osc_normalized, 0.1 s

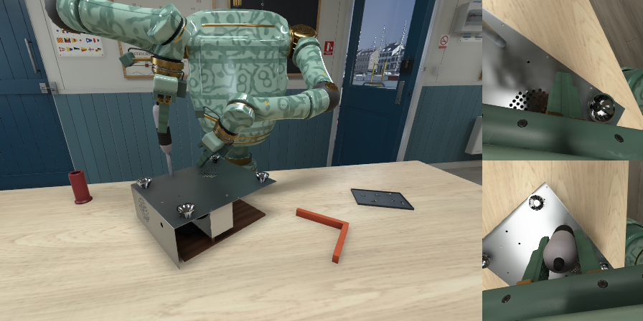R 409 -235 254, -12 -22 -97, -98 -12 15, 31. L 334 -154 121, -33 -55 -77, -85 53 -1, 0. Base. Camera 981 -120 364, -93 13 -35, 14 99 -1

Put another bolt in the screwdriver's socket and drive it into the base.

[-0.005, -0.005, 0.000, 0.011, -0.009, -0.001, 0.62, 0.000, 0.000, 0.000, 0.000, 0.000, 0.000, 1.00, 0.000, 0.000, 0.000]
